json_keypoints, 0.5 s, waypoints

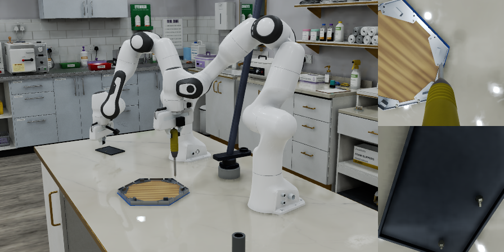R 380 -716 45, 0 0 -100, 74 68 0, 10. L 265 -22 229, 1 -1 -100, -96 -28 0, 34. Camera 1062 1658 707, -45 -86 -23, -89 46 -2
{"right": {"points": [380.6, -715.3, 165.4, 369.3, -725.8, 45.4, 391.6, -705.3, 45.3]}, "left": {"points": [264.3, -20.5, 348.5, 239.1, -29.6, 228.5, 291.0, -14.4, 228.6]}}

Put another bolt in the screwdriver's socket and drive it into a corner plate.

{"right": {"points": [380.6, -715.3, 160.4, 369.3, -725.8, 40.4, 391.6, -705.3, 40.4]}, "left": {"points": [262.3, -17.6, 342.1, 240.5, -25.7, 222.1, 285.7, -12.5, 222.2]}}
